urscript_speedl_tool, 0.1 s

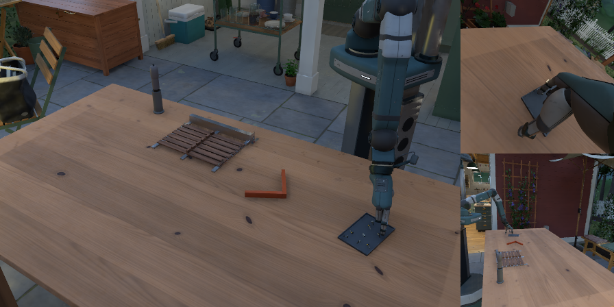R 438 856 932, 20 98 4, -37 12 -92, 55, tips 15 -1 124, 15 94 125, 7 43 74. Base. Camera 880, -1 55 83, 100 1 0

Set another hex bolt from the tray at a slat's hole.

speedl(in_tool([-0.017, 0.000, 0.001, -0.01, 0.01, 0.08]), a=5)
rq_move(111)
set_thumb([0.000, 0.000, 0.000])
set_index([0.000, 0.000, 0.000])
set_middle([0.000, 0.000, 0.000])
set_base([0.000, 0.000, 0.00])
